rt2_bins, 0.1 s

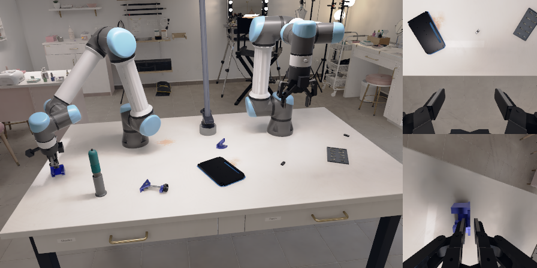R 343 -756 68, -39 -10 -91, -89 -22 41, 15. L 582 262 371, 0 0 -100, 0 100 0, 85. Camera 1625 -211 785, -89 9 -44, 12 99 -3

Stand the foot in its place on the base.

0 128 128 128 128 128 128 254 128 128 128 128 128 128 0
